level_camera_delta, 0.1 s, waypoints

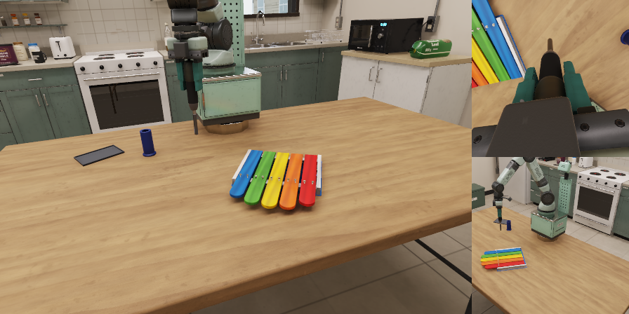R -128 159 799, 0 100 0, -95 -1 32, 34. Camera 431, -2 43 90, 100 4 0

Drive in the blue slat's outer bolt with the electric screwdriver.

R552519462500499500490
